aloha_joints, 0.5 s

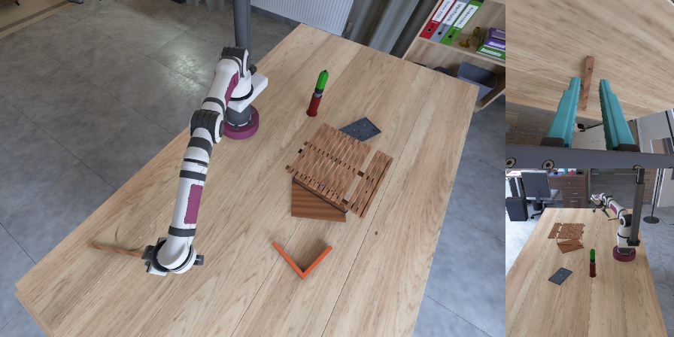R joints 64 77 34 -62 86 78, 121 -574 51, -52 -24 -82, 43 -90 0, 24. Camera 410 -489 725, -28 41 -87, 82 57 0
[1.126, 1.350, 0.599, -1.078, 1.499, 1.360, 0.30]

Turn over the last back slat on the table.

[1.131, 1.439, 0.531, -1.075, 1.477, 1.378, 0.30]
